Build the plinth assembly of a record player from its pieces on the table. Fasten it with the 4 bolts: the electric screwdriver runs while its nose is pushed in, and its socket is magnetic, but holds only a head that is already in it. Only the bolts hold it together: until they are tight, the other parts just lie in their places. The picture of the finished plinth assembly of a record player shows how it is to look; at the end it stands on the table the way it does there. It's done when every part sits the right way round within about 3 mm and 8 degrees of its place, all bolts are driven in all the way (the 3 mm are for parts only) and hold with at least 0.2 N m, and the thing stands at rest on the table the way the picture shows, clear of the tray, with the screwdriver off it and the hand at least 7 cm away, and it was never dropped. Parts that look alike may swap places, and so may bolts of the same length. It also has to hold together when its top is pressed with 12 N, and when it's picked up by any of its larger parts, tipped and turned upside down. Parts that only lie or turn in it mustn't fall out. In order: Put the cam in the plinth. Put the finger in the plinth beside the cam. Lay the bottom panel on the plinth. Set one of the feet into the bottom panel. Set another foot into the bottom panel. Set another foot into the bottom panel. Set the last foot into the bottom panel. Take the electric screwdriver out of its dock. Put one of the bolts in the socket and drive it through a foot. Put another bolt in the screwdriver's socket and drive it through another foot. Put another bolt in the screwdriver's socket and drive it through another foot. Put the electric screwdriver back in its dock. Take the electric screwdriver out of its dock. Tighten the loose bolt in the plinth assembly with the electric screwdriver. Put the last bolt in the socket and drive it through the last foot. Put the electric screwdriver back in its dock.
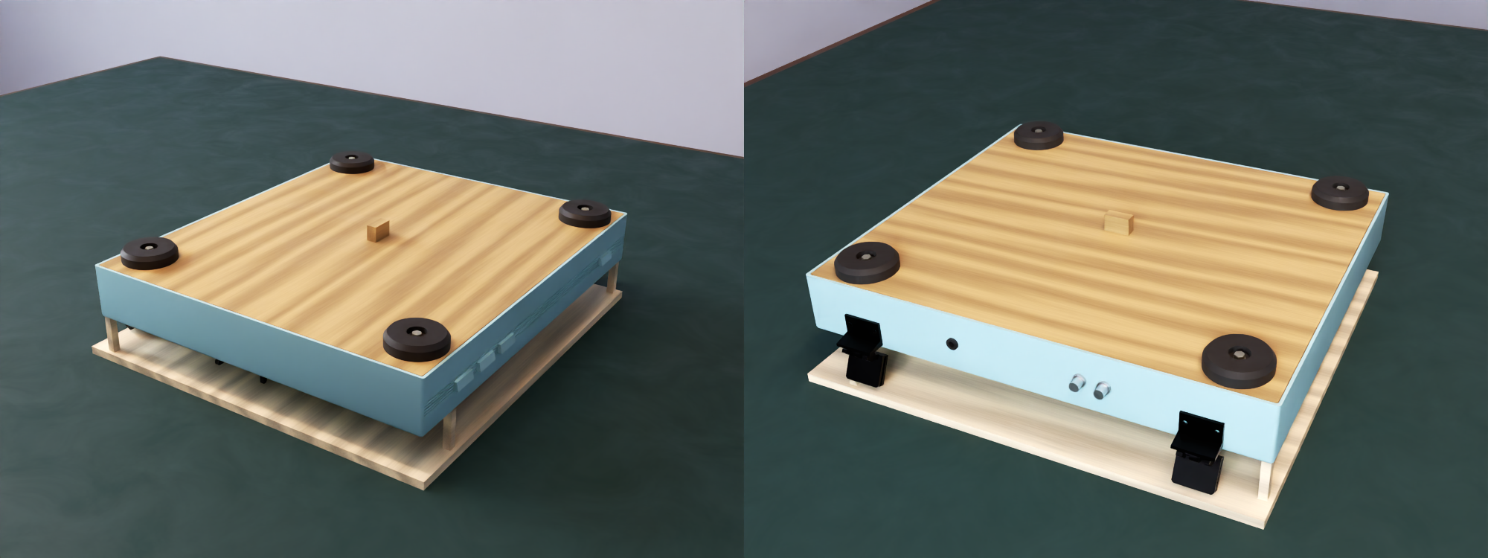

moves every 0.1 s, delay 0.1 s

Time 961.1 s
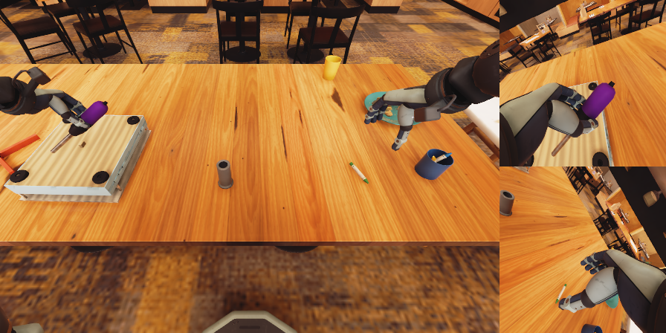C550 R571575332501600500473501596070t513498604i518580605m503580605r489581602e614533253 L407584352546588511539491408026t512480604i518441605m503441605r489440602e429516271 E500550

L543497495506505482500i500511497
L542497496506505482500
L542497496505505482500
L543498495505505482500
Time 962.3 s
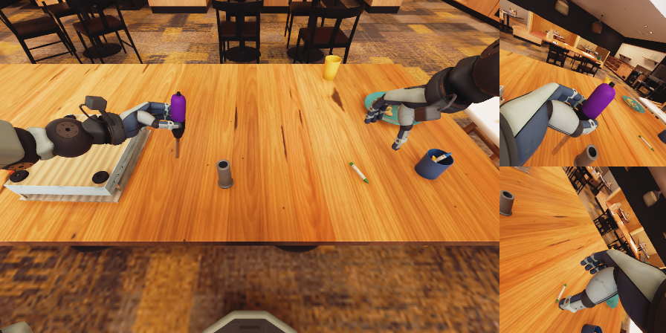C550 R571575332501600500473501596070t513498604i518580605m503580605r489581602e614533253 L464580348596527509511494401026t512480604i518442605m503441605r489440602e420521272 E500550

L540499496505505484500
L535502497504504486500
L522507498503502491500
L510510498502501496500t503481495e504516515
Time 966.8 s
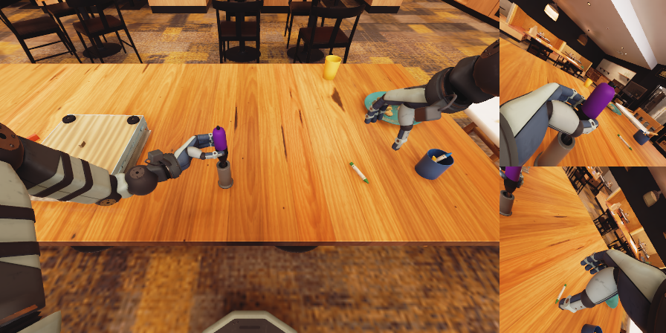C550 R571575332501600500473501596070t513498604i518580605m503580605r489581602e614533253 L485602347600505503503502400026t513480604i517442605m503442605r489441602e418550293 E500550

L500510498
L499509499e494513501
L499508499
hold
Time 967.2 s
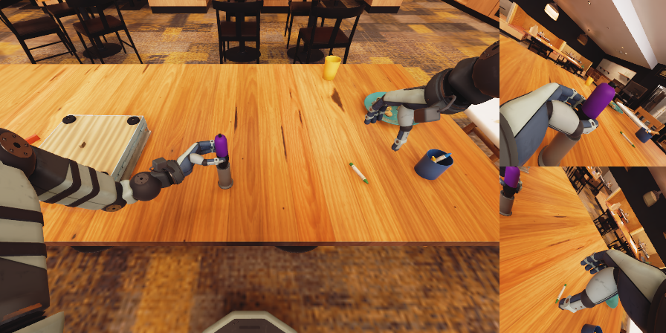C550 R571575332501600500473501596070t513498604i518580605m503580605r489581602e614533253 L485608347600505503503502400026t513480604i517442605m503442605r489441602e416556294 E500550

Lt501481495
hold
hold
hold
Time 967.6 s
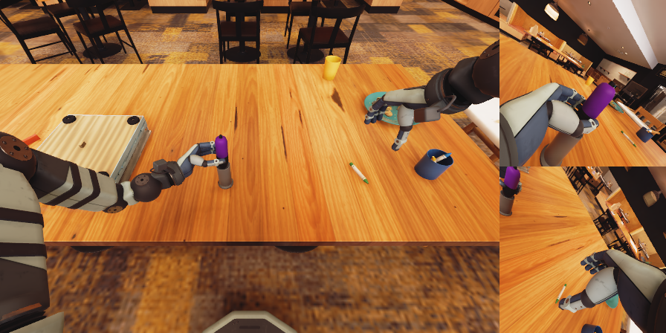C550 R571575332501600500473501596070t513498604i518580605m503580605r489581602e614533253 L485609347600505503503502400026t513480604i517442605m503442605r489441602e415557294 E500550

Lt500481494
hold
hold
hold
Lt500481495m501506498
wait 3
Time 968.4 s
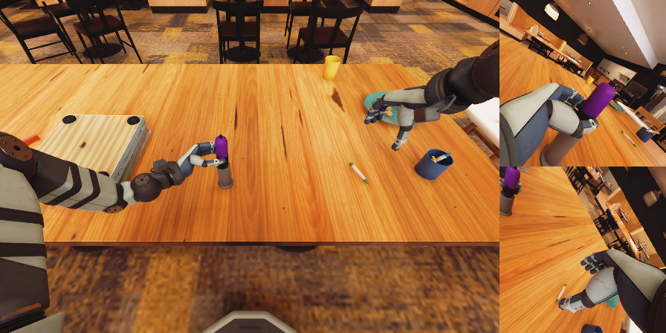C550 R571575332501600500473501596070t513498604i518580605m503580605r489581602e614533253 L485609347600505503503502400026t513480604i517442605m504442605r489441602e415557294 E500550

hold
hold
hold
Lr501502500
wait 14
Li500510498
hold
hold
hold
hold
hold
Lt500483496i499509498m500505499
Lt500493498i500504499m500502499r500501500
Lt500501500i500499500m500499500r500499500
hold
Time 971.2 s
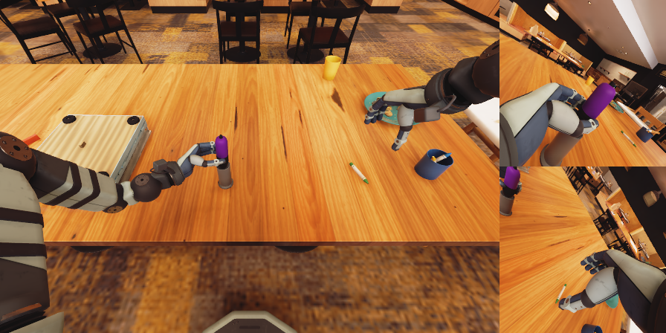C550 R571575332501600500473501596070t513498604i518580605m503580605r489581602e614533253 L485609347600505503503502400027t513481604i517442605m504442605r490441602e415557294 E500550

Li500499500m500499500r500499500
L500500499t500501500i500499500m500499500r500499500
Lt500502500i500498500m500498500r500497500
Lt500506500i500494500m500494500r500494500
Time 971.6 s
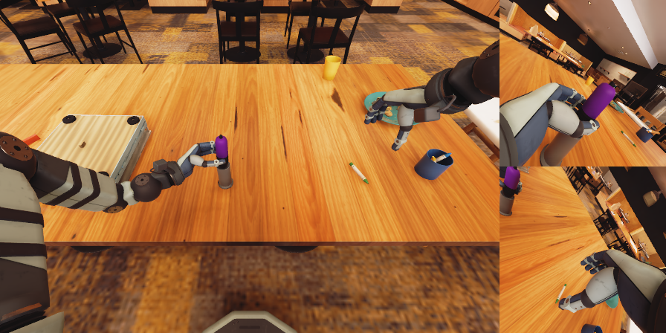C550 R571575332501600500473501596070t513498604i518580605m503580605r489581602e614533253 L485609347600505503503502400031t513483605i518440605m504440605r490440602e415557294 E500550

Lt500508500i500491500m500491500r500491500
Lt500510500i500489500m500488500r500489500
Lt500509500i500491500m500490500r500490500
L500499499
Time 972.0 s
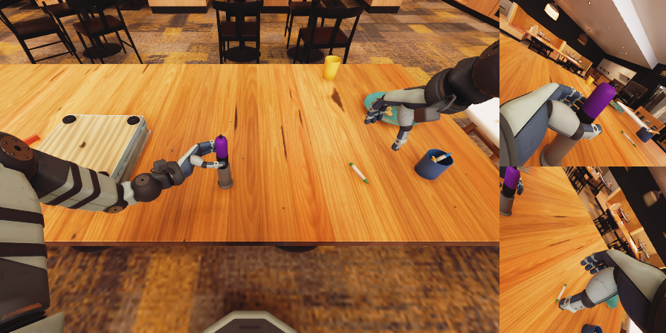C550 R571575332501600500473501596070t513498604i518580605m503580605r489581602e614533253 L485609347600505503503502400049t513492605i518430605m504429605r490429602e415557294 E500550

hold
Li500499500
hold
L493499499
L485498499
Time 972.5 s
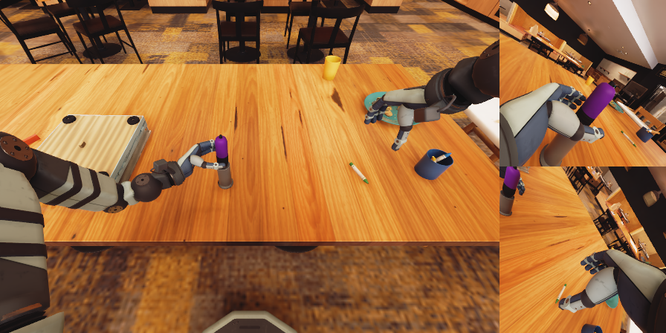C550 R571575332501600500473501596070t513498604i518580605m503580605r489581602e614533253 L485609347600505503503502400058t513496605i518426605m504425605r490425602e415557294 E500550

L474497498
L465496498
L466487499
L472476499
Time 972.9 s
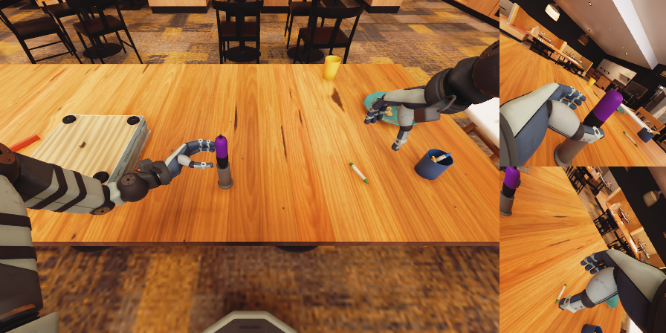C550 R571575332501600500473501596070t513498604i518580605m503580605r489581602e614533253 L475608347600505503503502400058t513496605i518426605m504425605r490425602e410556290 E500550

L482464499
L490457499500500501500
L493457498501501505500
L492464496501501510500
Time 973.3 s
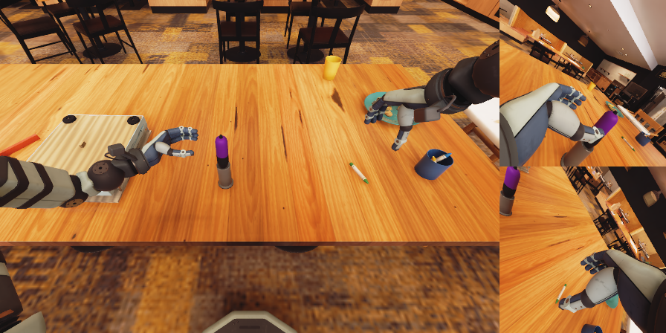C550 R571575332501600500473501596070t513498604i518580605m503580605r489581602e614533253 L466594347600506503503502400058t513496605i518426605m504425605r490425602e406545283 E500550

L490475494501502515500
L489485493502503518500
L489491493502503519500
L489493494502503519500
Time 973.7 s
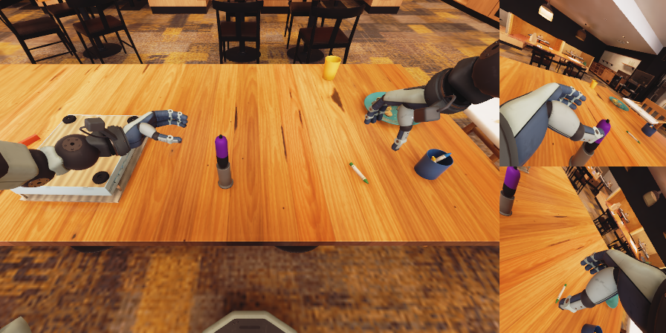C550 R571575332501600500473501596070t513498604i518580605m503580605r489581602e614533253 L462584345597525500499504400058t513496605i518426605m504425605r490425602e409530273 E500550

L489493494502503519500
L488493493502503518500
L488493493502503518500
L488494493503503519500
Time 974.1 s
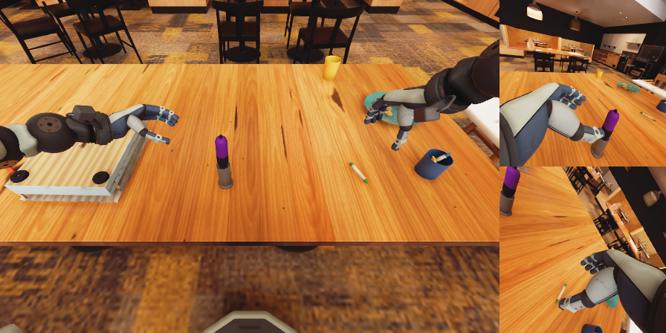C550 R571575332501600500473501596070t513498604i518580605m503580605r489581602e614533253 L457582342586551498494506400058t513496605i518426605m504425605r490425602e416520267 E500550

L488493493503503519500
L489492493502503519500
L488493493502502519500
L488493493502502519500
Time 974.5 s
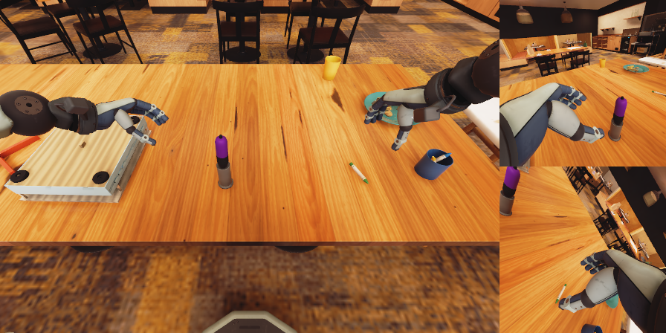C550 R571575332501600500473501596070t513498604i518580605m503580605r489581602e614533253 L452580340569572497488507401058t513496605i518426605m504425605r490425602e425512262 E500550

L488493492502503518500
L488493493502503518500
L488494493502503519500
L489494492502503519500
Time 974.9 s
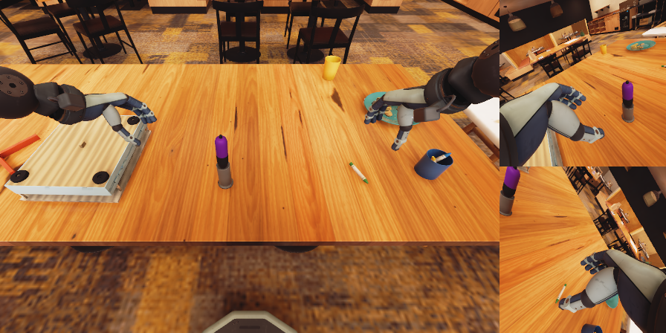C550 R571575332501600500473501596070t513498604i518580605m503580605r489581602e614533253 L446578337547588497483506402058t513496605i518426605m504425605r490425602e435507257 E500550

L489494492502502519500e534496497
L489494493502502519500e538499501
L490495494502503518500
L491496494502503516500
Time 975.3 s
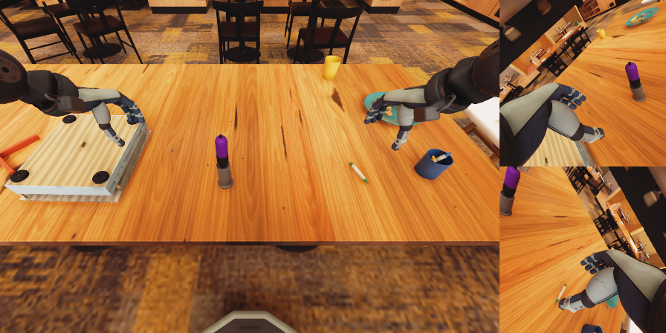C550 R571575332501600500473501596070t513498604i518580605m503580605r489581602e614533253 L440576335521598499478503403058t513496605i518426605m504425605r490425602e450505255 E500550

L492497494501502512500
L493498495501501509500
hold
hold
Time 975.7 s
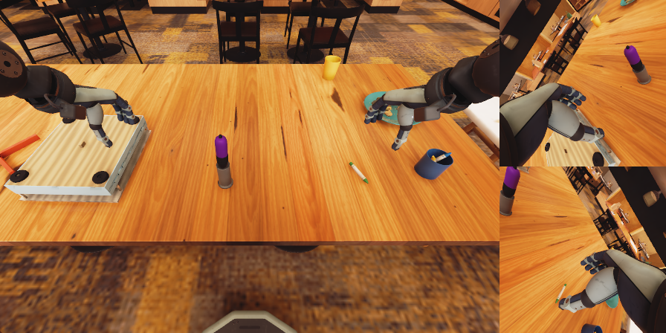C550 R571575332501600500473501596070t513498604i518580605m503580605r489581602e614533253 L436575333502600500474501403058t513496605i518426605m504425605r490425602e458505253 E500550

L499499499500500500500
hold
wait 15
R498499499t500503500i500497500m500498500r500497500
R491501500t500506500i500494500m500495500r500495500
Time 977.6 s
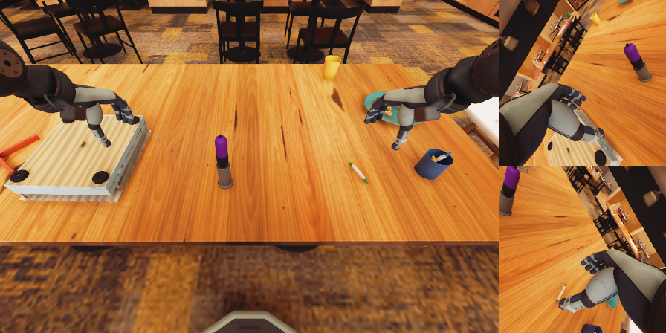C550 R571575332501600500473501596070t513498604i518580605m503580605r489581602e614533253 L436575332500600501474501403058t513496605i518426605m504425605r490425602e459505253 E500550

R482502502500499499500t500502500i500498500m500499500r500494500
R469504505500499498500t500513500i500493500m500496500 L499500499
R459505506500499497500t501524498i499487500m500492499
R452505507500499497500t501527497i499485499m500491499
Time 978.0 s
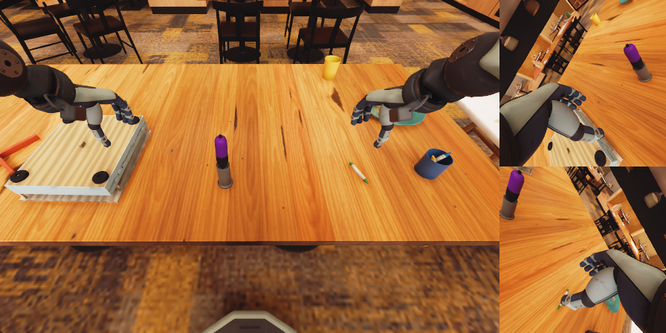C550 R562576334503600499472501596056t513507605i518574605m503576605r489575602e610530256 L436574333500600501474501403058t513496605i518426605m504425605r490425602e458505253 E500550

R450505508500499498500t499493500i500503500m500500501
R450506508499499498500t499483501m500504501
R450507508499498497500
R450507507500498497500e459492526
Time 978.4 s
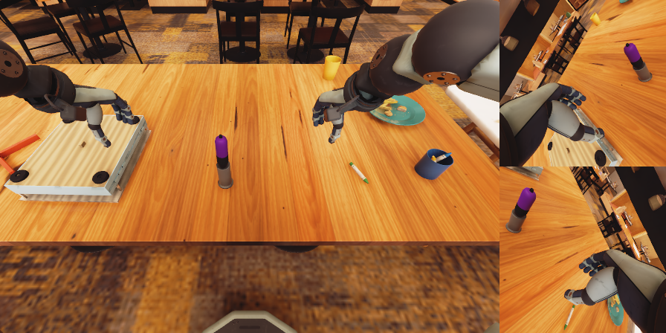C550 R541579337507600498471504596051t513509605i517572605m503574605r489575602e596523266 L436575332500600501474501403058t513496605i518426605m504425605r490425602e459505253 E500550

R450506507500498498500
R451506508500499498500
R451505508500499497500
R451505508500498497500
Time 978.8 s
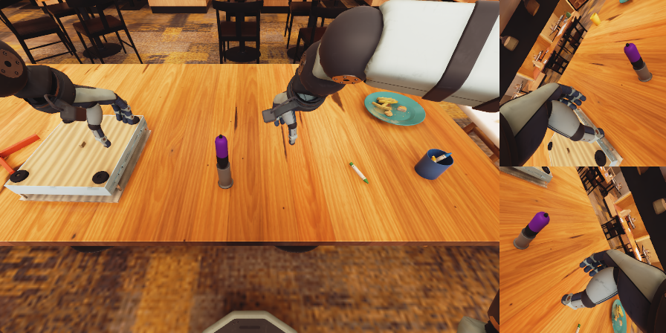C550 R520582341511599498469505595058t513504605i518574605m503575605r489575602e578519276 L436575332500600501474501403058t513496605i518426605m504425605r490425602e459505253 E500550

R451506508500498497500
R452506508500499498500
R453506507500499498500
R456506506500499498500
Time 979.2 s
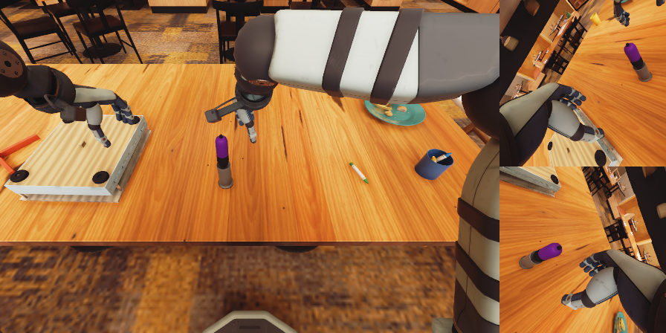C550 R500584345515599497467508594058t513504605i518574605m503575605r489575602e556520281 L436575332500600501474501403058t513496605i518426605m504425605r490425602e459505253 E500550

R460506506500498498500
R470504504
R482502502501499499500
R493500500
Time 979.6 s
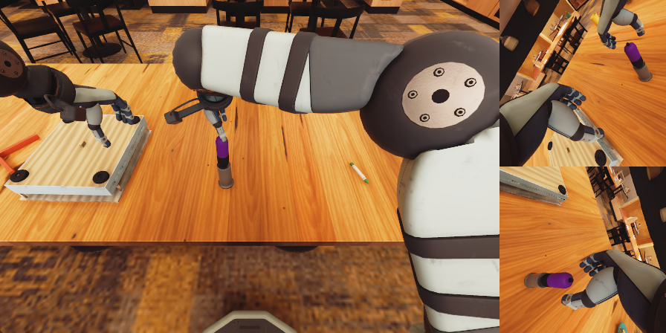C550 R485587347518598497466509594058t513504605i518574605m503575605r489575602e538525282 L436575332501600501474501403058t513496605i518426605m504425605r490425602e460505253 E500550

hold
hold
hold
hold
hold
